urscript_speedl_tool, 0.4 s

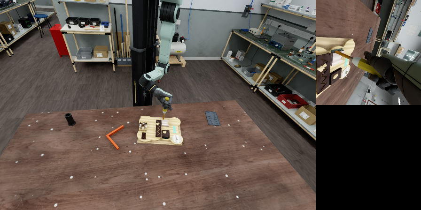R 121 662 646, 19 40 -90, 96 10 25, 0, tips 79 115 95, 28 42 87, 7 39 69, -15 37 60. Base. Camera 1592, 6 68 73, 100 -9 0

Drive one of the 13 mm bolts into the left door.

speedl(in_tool([0.003, -0.003, -0.001, 0.00, 0.00, 0.00]), a=5)
rq_move(255)
set_thumb([0.000, 0.000, 0.000])
set_index([0.000, 0.000, 0.000])
set_middle([0.000, 0.000, 0.000])
set_ring([0.000, 0.000, 0.000])
set_base([0.000, 0.000, 0.000])
